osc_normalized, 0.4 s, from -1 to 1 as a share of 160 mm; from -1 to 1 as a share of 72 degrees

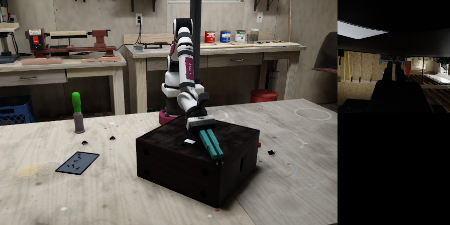R 647 -73 162, 93 4 -36, -3 100 2, 6. Camera 1333 -389 553, -91 24 -34, 26 97 0

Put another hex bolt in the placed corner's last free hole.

[-0.004, 0.002, -0.024, 0.000, 0.000, 0.000, 1.00]
